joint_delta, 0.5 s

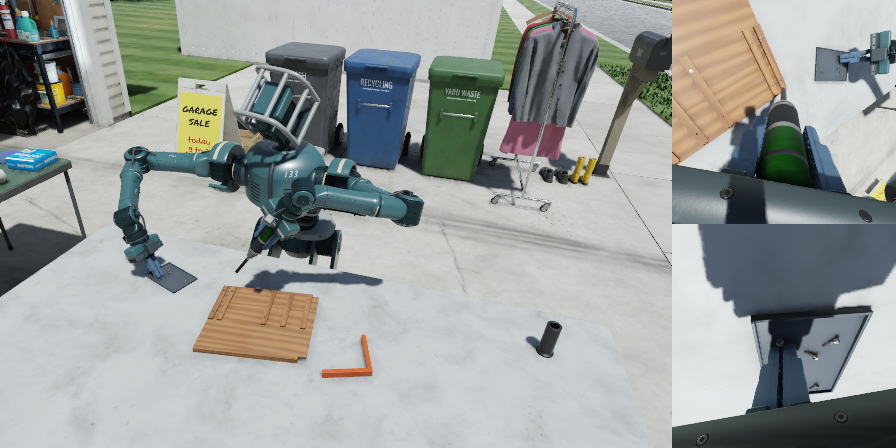R joints 92 84 -107 114 -74 62 121, 374 -317 18, 6 41 -91, -99 14 0, 2. L joints 105 50 -83 114 -59 71 -142, 388 76 243, 0 -57 -82, -47 -73 50, 35. Torso joints 269. Base. Camera 1360 533 930, -83 -21 -51, -27 96 4

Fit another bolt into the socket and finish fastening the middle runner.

R515504520512506527483498 L500501501500502500499465 B500500500
